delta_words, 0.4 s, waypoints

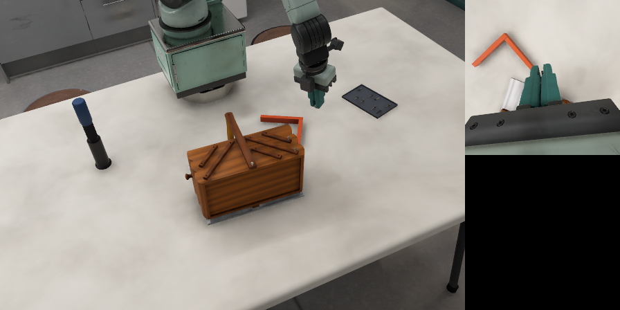R 169 750 940, 14 98 13, 79 -3 -62, 6. Camera 920, -5 70 71, 100 8 0

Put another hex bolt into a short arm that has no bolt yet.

R left 85 up 50 near 132 tipnear 22 ccw 7 tipleft 14 close 6
